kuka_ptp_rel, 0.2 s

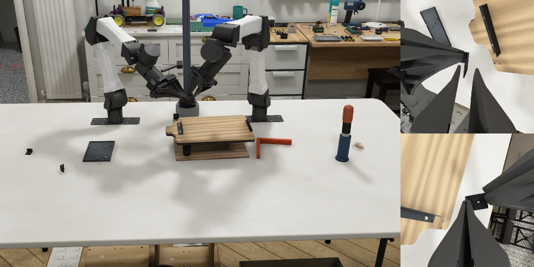R joints 38 -21 129 17 77 83, 298 -14 202, 50 67 -54, 35 42 84, 1. L joints 34 13 74 69 58 10, 312 16 219, -1 -63 -78, 51 67 -54, 16. Camera 1876 -40 835, -90 5 -44, 5 100 0

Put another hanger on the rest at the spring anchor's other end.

R: GRIP(0.0)
L: PTP_REL {A1 0.57, A2 0.00, A3 1.38, A4 -1.95, A5 0.20, A6 0.65}
L: GRIP(13.4)
